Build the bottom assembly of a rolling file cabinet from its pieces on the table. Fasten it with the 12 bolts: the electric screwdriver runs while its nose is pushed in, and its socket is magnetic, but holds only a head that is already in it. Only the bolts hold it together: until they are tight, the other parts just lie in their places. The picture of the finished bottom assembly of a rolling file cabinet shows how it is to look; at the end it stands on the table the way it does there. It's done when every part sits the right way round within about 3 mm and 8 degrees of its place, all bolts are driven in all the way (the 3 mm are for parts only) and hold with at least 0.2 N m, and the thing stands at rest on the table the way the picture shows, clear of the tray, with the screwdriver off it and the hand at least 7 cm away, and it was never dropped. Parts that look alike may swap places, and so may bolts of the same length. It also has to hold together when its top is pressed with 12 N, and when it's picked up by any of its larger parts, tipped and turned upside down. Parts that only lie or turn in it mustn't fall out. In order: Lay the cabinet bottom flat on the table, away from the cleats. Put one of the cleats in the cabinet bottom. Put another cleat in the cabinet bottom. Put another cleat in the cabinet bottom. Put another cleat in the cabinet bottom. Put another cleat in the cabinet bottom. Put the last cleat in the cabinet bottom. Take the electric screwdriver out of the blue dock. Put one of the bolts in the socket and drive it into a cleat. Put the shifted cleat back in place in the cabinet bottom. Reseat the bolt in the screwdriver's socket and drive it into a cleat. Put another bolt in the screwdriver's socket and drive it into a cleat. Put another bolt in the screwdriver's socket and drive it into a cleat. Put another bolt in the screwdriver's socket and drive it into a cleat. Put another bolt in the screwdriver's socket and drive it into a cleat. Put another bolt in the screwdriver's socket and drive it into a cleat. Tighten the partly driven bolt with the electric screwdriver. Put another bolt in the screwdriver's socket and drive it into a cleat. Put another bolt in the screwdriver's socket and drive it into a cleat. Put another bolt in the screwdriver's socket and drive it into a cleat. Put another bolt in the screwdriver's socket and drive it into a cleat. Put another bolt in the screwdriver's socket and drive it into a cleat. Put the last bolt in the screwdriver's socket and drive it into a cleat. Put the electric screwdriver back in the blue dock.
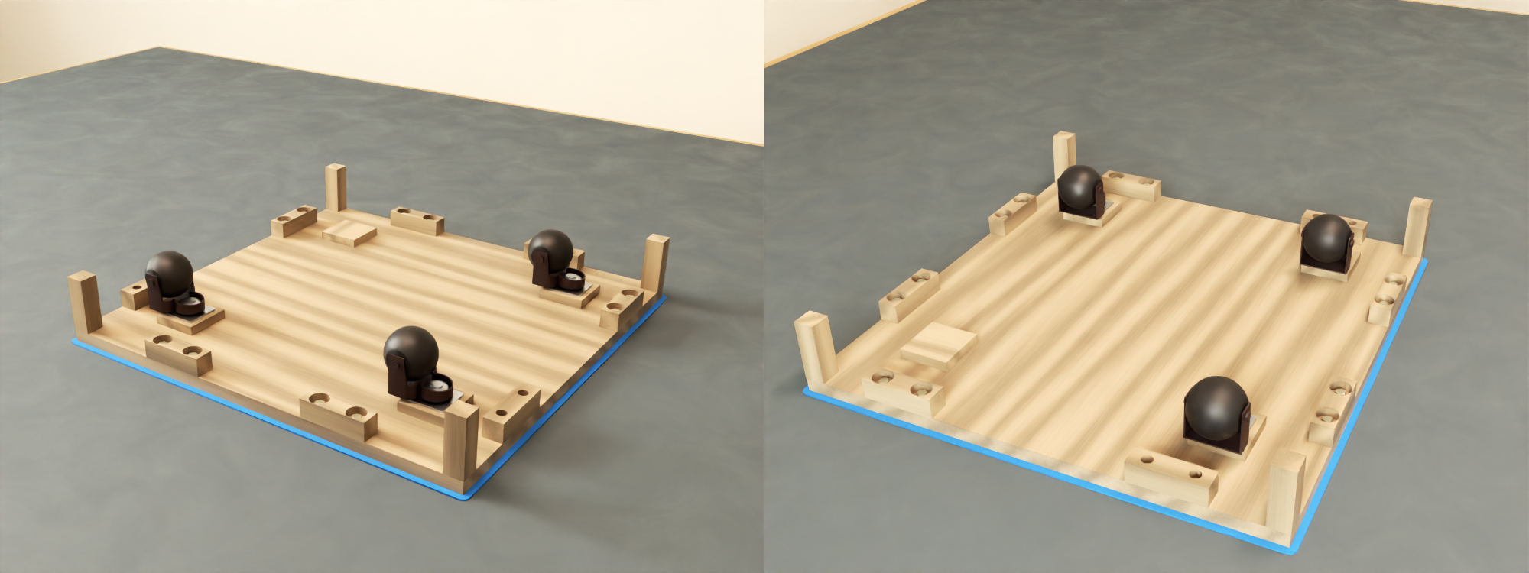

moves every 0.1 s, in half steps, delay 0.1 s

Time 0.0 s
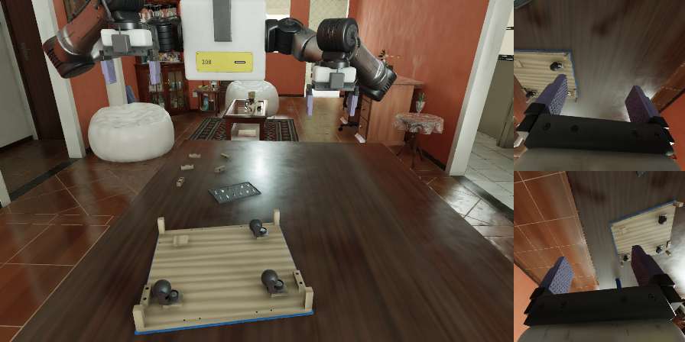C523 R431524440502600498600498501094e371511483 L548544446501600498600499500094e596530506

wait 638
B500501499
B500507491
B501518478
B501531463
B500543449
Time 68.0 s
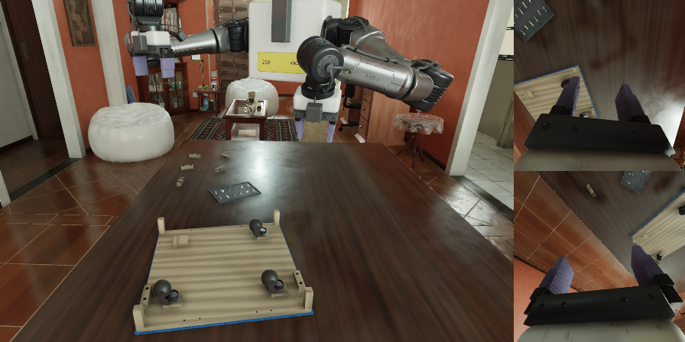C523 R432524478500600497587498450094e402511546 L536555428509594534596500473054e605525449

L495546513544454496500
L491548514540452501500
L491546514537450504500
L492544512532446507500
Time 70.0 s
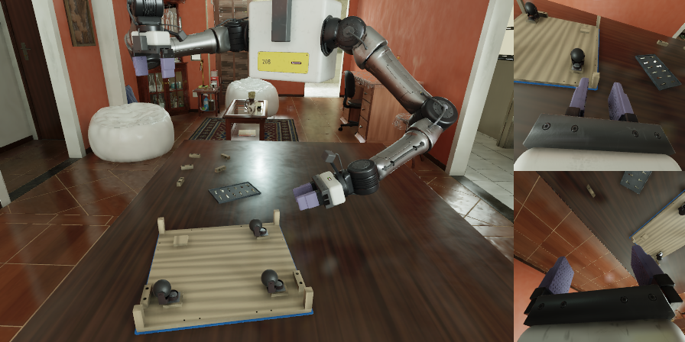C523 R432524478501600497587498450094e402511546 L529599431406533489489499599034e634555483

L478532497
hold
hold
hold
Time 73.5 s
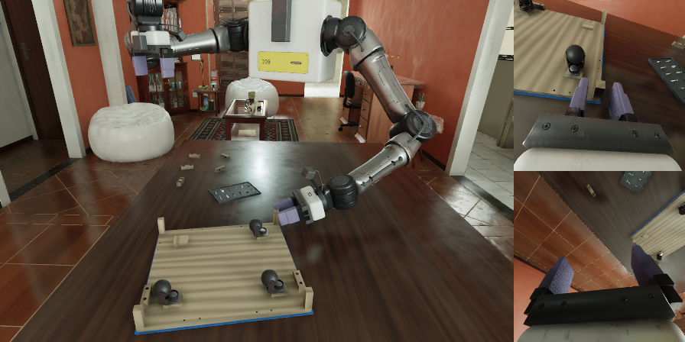C523 R432523478500600497587498450094e402511546 L516609428406532487486499599034e621563483

L474510495
L474508495
L480506497
hold
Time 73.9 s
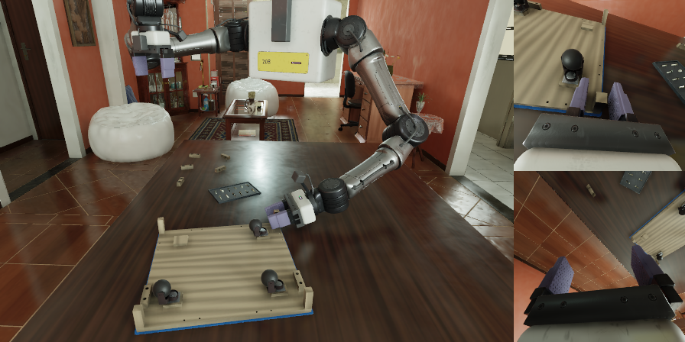C523 R432524478501600497587498450094e402511546 L511611427406532486485499599034e615566481

hold
L499504502500502500465
hold
hold
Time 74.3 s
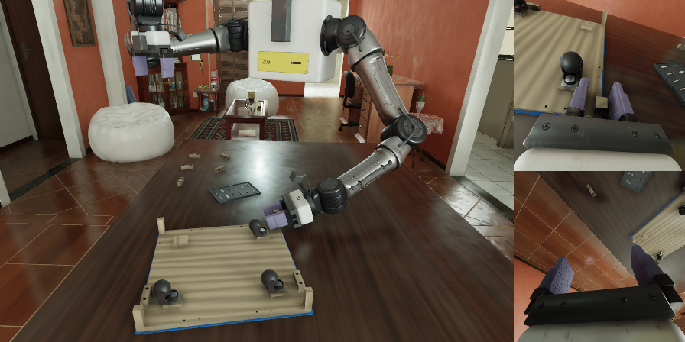C523 R432524478500600497587498450094e402511546 L509611427406532487486500599034e614566481

hold
hold
hold
hold
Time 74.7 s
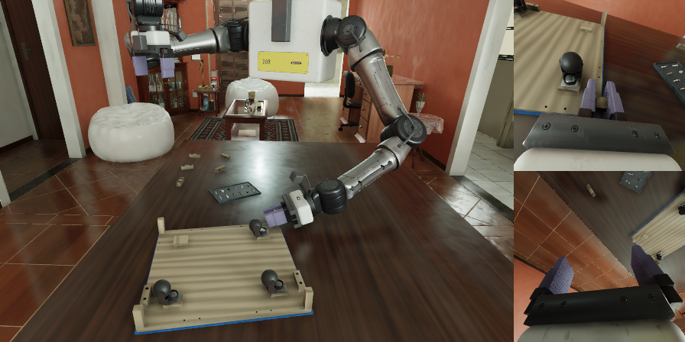C523 R432524478501600497587498450094e402511546 L509611427406532487486500599013e614566481

hold
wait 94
L501488498504498495500
L499466496509498493500
L498444493515500488500
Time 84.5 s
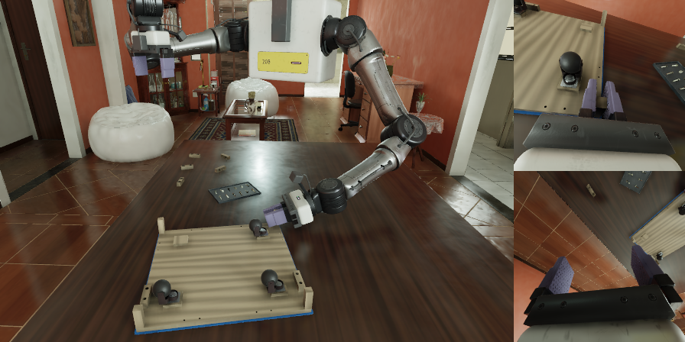C523 R432524478500600497587498450094e402511546 L509610427406532487486500599013e614566481

L504434489517502489500
L514448490513504492500
L522472499508506496500
L507494523503498499500
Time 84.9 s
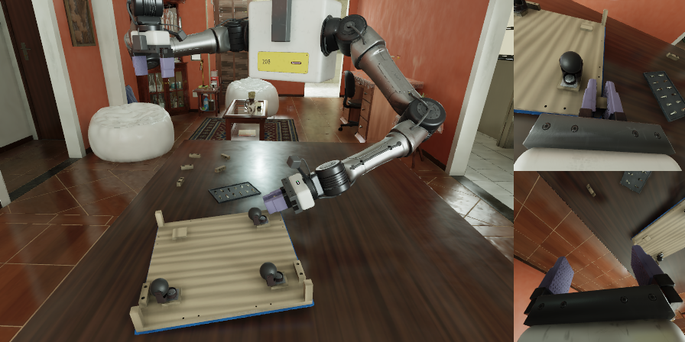C523 R432523478500600497587498450094e402511546 L510599425409540491487491599013e619551469

L479500548501488498500
L461498557500482500500
L460496550502484501500e466434438
L463496545502486501500
